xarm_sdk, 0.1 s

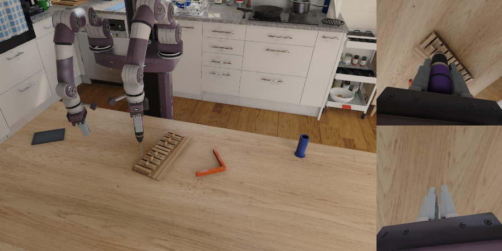R 475 -97 84, -6 16 -99, 94 35 0, 11. L 537 193 209, 0 0 -100, -92 -40 0, 35. Base. Camera 1396 602 876, -79 -19 -58, -23 97 0
right.set_servo_cartesian([475.1, -97.4, 83.9, 179.9, -9.8, 110.2])
right.set_gripper_position(99)
left.set_servo_cartesian([536.8, 193.4, 209.3, 179.8, -0.2, -66.2])
left.set_gripper_position(316)
base.move(0.0, 0.0, 0.0)

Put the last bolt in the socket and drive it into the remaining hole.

right.set_servo_cartesian([474.9, -97.6, 83.9, 179.8, -9.8, 110.2])
left.set_servo_cartesian([542.2, 193.6, 202.1, 179.8, -0.2, -66.2])
left.set_gripper_position(232)
base.move(0.0, -0.1, 0.0)
